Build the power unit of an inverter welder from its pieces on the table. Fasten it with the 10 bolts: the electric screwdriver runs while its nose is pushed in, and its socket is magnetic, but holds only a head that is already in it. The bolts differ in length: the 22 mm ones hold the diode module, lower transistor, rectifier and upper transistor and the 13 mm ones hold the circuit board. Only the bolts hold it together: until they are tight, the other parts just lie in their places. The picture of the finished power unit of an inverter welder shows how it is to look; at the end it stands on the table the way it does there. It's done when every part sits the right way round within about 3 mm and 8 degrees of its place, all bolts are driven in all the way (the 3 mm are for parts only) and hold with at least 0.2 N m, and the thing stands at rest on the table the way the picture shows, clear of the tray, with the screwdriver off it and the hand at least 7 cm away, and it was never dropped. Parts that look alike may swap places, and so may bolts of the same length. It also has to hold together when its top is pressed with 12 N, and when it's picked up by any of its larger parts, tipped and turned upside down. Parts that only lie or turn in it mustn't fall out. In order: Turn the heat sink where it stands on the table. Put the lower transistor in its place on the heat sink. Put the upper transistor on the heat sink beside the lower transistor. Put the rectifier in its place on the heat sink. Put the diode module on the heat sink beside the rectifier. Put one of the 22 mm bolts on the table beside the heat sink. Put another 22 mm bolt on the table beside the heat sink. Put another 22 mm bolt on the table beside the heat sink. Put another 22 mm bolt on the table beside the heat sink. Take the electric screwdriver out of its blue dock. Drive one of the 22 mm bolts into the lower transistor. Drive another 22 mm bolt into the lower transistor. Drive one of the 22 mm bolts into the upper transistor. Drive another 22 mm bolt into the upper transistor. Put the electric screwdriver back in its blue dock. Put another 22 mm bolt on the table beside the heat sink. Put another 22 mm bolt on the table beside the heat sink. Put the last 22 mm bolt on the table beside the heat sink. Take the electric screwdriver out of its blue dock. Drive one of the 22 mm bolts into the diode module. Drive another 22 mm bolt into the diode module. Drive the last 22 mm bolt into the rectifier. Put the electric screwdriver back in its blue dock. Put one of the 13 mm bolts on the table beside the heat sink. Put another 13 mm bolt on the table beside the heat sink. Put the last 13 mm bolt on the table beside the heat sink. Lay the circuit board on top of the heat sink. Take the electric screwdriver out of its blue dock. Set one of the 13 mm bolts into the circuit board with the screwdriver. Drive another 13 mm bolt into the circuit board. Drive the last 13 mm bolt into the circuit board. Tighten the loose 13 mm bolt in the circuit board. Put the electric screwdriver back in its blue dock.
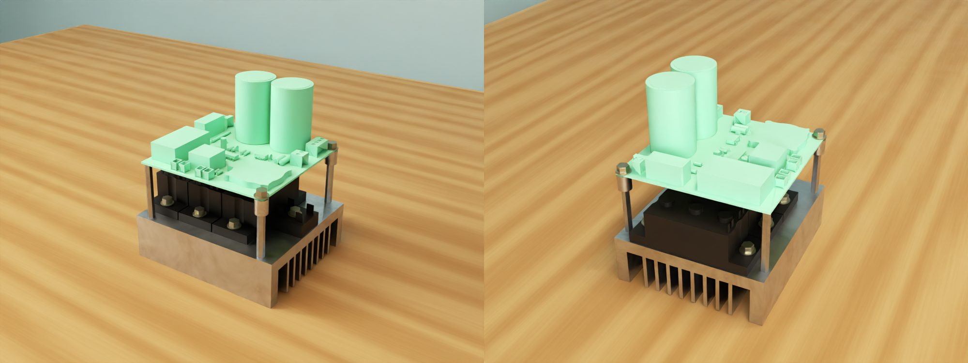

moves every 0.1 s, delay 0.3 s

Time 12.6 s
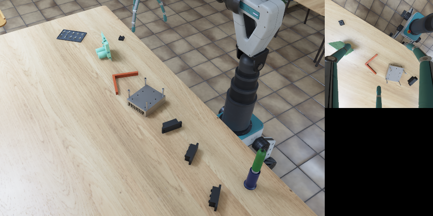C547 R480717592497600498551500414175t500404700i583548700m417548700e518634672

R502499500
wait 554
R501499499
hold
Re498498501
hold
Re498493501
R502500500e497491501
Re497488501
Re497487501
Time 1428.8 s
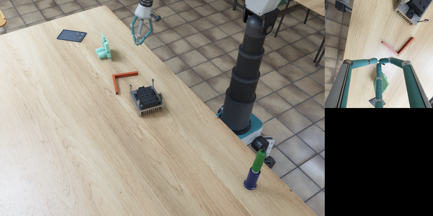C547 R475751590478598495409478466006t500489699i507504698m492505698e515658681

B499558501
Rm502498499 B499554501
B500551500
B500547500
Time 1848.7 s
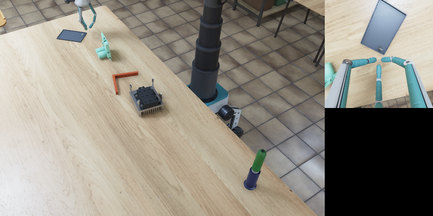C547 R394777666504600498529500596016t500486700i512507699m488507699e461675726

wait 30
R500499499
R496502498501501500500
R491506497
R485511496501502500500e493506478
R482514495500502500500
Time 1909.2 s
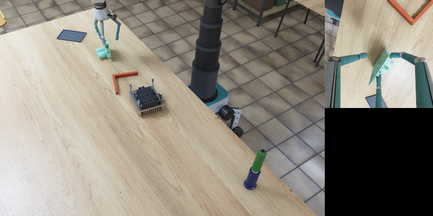C547 R433764616507599507408509461075t500456699i538522699m462522699e448668699

R501499500t500494501i501503501m497504501
Rt500494501i502504501m497505501
Ri501503500m497503500
Rt500503500i499501500m503498500
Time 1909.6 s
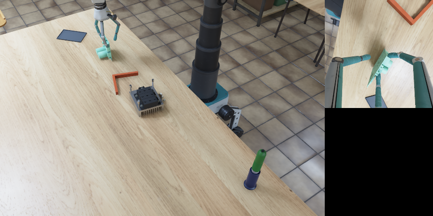C547 R433764616507599507408509461061t500465699i534517699m467517699e448668699

Ri495497499m504497499
Rt500507499i489494498m510494498
Rt500510498i484491497m513492497
Rm513493497
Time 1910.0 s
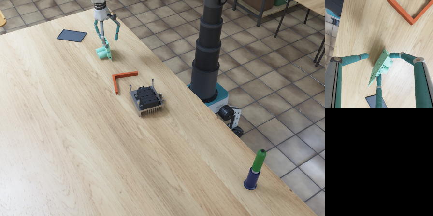C547 R433764616507599507408509461069t500460699i536521700m465521700e448668699

hold
Rt500493502i497503500m502503501
Ri497504500m502504501
Ri496505500
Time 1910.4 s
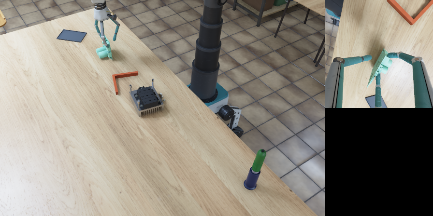C547 R433765616507599507408509461055t500471698i533515699m468515699e448668699

Rt500499500i495503500
Ri494502500m504501500
Ri493501500
Rm504500500
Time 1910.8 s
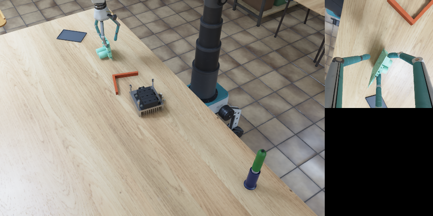C547 R433764616507599507408509461062t500464700i534518700m467519700e448668699

Ri492500499m505500500
Rm505499499
Ri491499499m506499499
hold
Ri490499498m506499499
hold
Ri489499498m507498499
hold
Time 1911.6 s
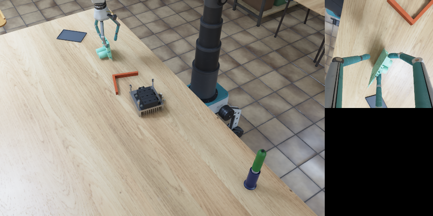C547 R433764616507599507408509461062t500464699i534519700m467519700e448668699

Ri489499498m508498499
Ri489498498
Ri488498498m509498498
hold
Rm510498498
Ri487498499m510498499
hold
Rm511497499
Ri486498498
hold
Ri485498497m512497498
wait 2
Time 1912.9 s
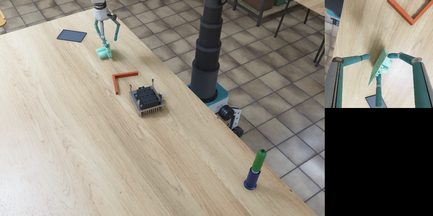C547 R433764616507599507408509461061t500464699i533518700m467518700e448668699

Ri484497497m513497498
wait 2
Ri483497497
R503499501m514497498e499497500
R505500501m514497497
R507500502i482497496
R508499503m515497497
R508499504
R508499504
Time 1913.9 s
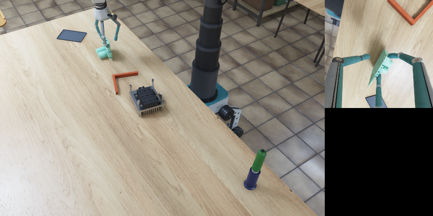C547 R434764616507599507408509461061t500464699i533518700m468518700e448668699

R508499504i481497496m516497497
R508499503
R508499503
R508499503m517496497
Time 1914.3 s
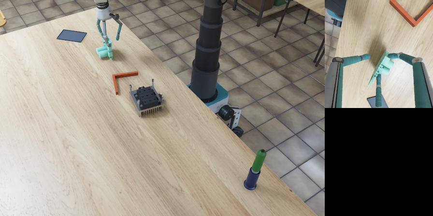C547 R436764617507599507408509461061t500464699i532518699m467518699e448668701

R508500503i480497496
R508500503
R508500503m518496497
R508499503
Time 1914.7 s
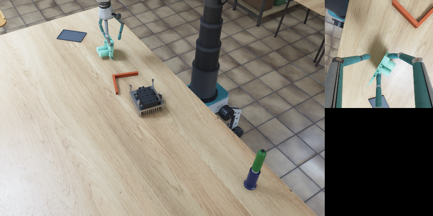C547 R438764618507599507408509461061t500464699i532518699m467518699e448668702

R508500503
R508500503i479497497m519496497
R509500503
R509500503m520496497
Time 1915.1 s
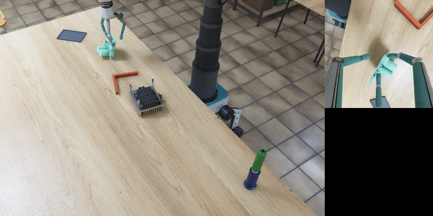C547 R440765619507599507408509461061t500464699i532518699m467518700e449668704

R508501503
R508501502m521496496
R508501502
R508501502i479496496m522496496
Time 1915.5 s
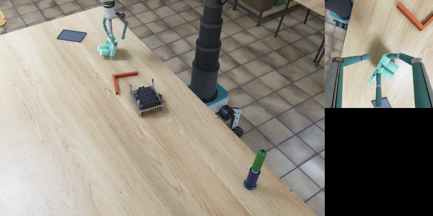C547 R443765620507599507408509461061t500464699i532518700m467518700e449668705

R507501502
Rm523495495
hold
R502499500i479496495m524495495
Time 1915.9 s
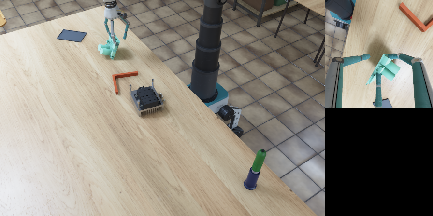C547 R445766621507599507408509461061t500464699i531518700m467518700e450669706

hold
hold
Rm525496495
Ri478496495
hold
Rm526495494
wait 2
Rm527496494
hold
Ri477496495
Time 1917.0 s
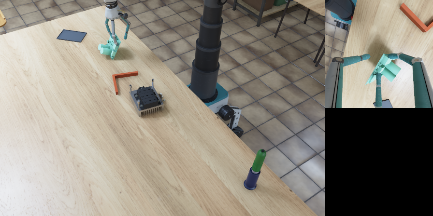C547 R446766622507599507408509462060t500464699i532518700m467518700e450669706

Rm527496494
Rm528496494
hold
Rm528495493
Ri476495495
Rm529496493
hold
Ri475495494
Rm529496493
hold
hold
Ri474495494m530496493
hold
hold
hold
Ri473494494
hold
Rm531496493
hold
Ri472494493
hold
Rm531497492
Rm532497492
Ri471494493
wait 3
Ri470493493
hold
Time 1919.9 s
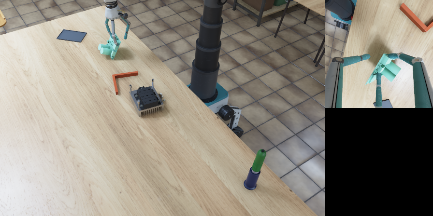C547 R446766622507599507408509462060t500464699i532518700m468518699e450669706

Rm533496492
hold
R503500500i469493493
R505501501
R508503503i469493492
R512505505
R515509506m534496491
R518512507
R518514507i468493492
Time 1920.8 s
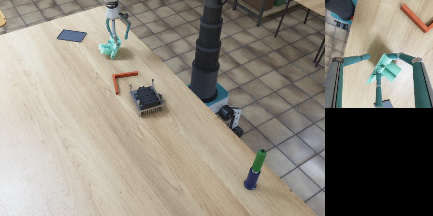C547 R447766622507599507408509462060t500464699i532518700m468518700e450669707

R517516507
R516518506e504505505
R515519506m535497491
R513519505
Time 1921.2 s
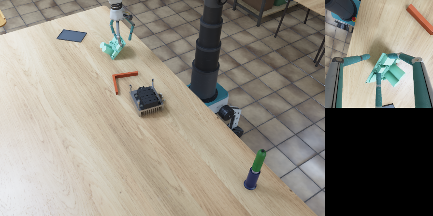C547 R452770624507600507408509462060t500464699i532518699m468518699e451671709

R511518504i467494492
R508516503
R507514502
R505512501m536497491
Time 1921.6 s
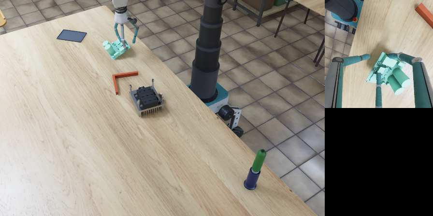C547 R456776627507599507408509462060t500464699i532517699m468518699e453673710

R504510501
R503509500i466494492
R503508500500500501500
R502506500
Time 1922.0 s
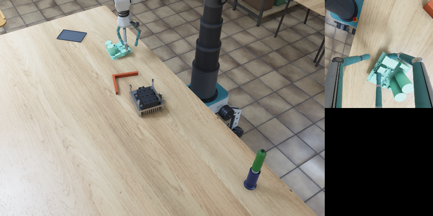C547 R459782628507599507408509462060t500464699i532518699m468518699e454676710

R502505500
hold
Ri465495492
Rm537496490
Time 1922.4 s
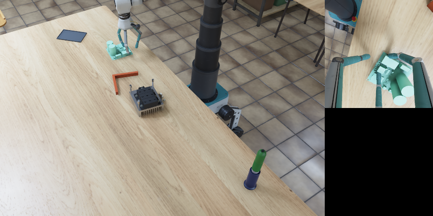C547 R459785628506600507408509462060t500464699i532518699m468518700e455678710

R501499500
hold
Ri464495491
Rt500497500i466496492m535497491
Rt500496500i467497492m533498491
Rt500497500i468497492
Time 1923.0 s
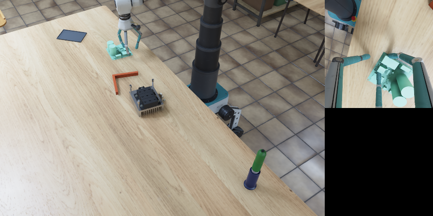C547 R459786628506600507408509462060t500464699i532518700m468518699e455678710

hold
Rt500499500i469498493m531499492
Rt500496500i472500493m528501492
Ri475500494m526501493
Ri477500494m523500494
Ri478500495m522499495
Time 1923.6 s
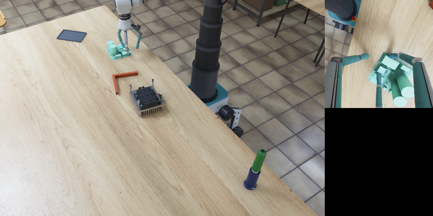C547 R459786628506600507408509462062t500460699i531518699m470519699e455678710

Ri479499495m521498495
Ri480499495m519498495
Ri482499496m518498496
Ri483499496m516498496
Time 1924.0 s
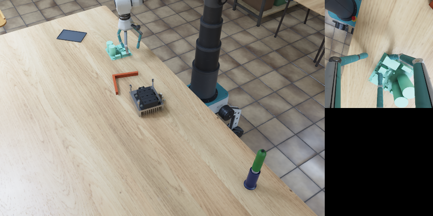C547 R459786628506600507408509462066t500457699i531521699m470522699e455678710

Ri484499497m515497497
Ri486499497m513497497
Ri487500497m512497498
Ri488500497m511497498
Ri490500498m509497499
Ri491500498m508497499
Ri492500499m506497499
Ri493500499m505497499
Ri495500500m503497500
Ri496500500m502497500
Ri497500500m501497500
Ri499500500m500498500
Ri500500501m499499500
Ri501500500m498500500
Ri502500500m497501501
Ri503500500m495502501
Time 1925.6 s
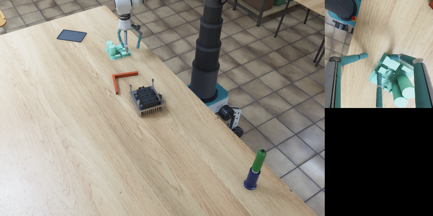C547 R459786628506600507408509462066t500457699i532521699m468519699e455678709

Ri504500500
Ri504500500m497501500
Rt500496500i506502500m496502500
Rm496502500
hold
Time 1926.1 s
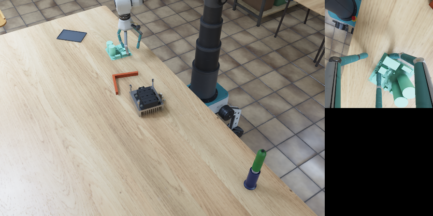C547 R459786628506600507408509462072t500457699i535521699m463521700e455678710

Rm496502500
Rm496502500
hold
Rm496503500
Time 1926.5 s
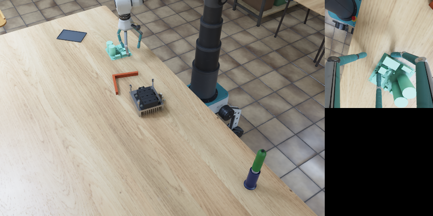C547 R459786628506600507408509462079t500453699i540523699m462522700e455678709

hold
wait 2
Rm496502500
Rm496503500
hold
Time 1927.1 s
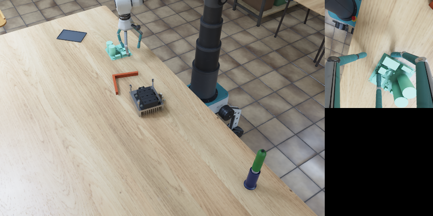C547 R459786628506600507408509462080t500453699i540523699m460523699e455678709

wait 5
Rm497503501
hold
hold
Rm496503501
hold
hold
hold
hold
Rm496503500
hold
hold
hold
hold
Rm495503500
hold
Rm495504500
hold
hold
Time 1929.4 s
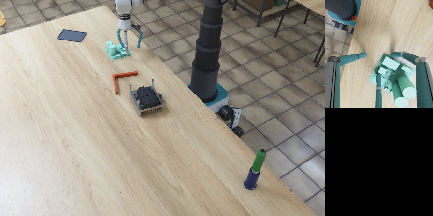C547 R459786628506600507408509462081t500453699i540523699m459523699e455678709

Rm496503501
hold
hold
Rm497503501
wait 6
Rm497503500
R501499500
R501496500
R501490500
R501482499
R501473499m501499500
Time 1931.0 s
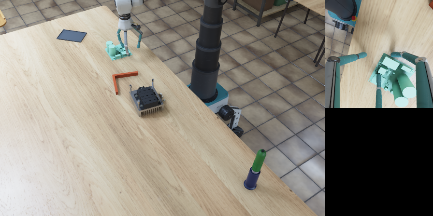C547 R459786628506600508408509462081t500453699i540523699m459524700e455678709

R501466499500502500500m502498500
R499462499501504500500m503498500e494482507
R497464498501510500500
R493470498501515501500m500499500
